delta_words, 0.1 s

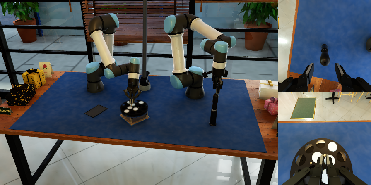R -89 965 1604, -11 82 -56, -98 0 20, 6. L 448 831 1493, -1 100 1, -7 -1 100, 55. Camera 1867, -2 49 87, 100 4 0

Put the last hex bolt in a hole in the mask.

R right 1 down 8 near 1 tipaway 0 close 6 L right 0 tipaway 0
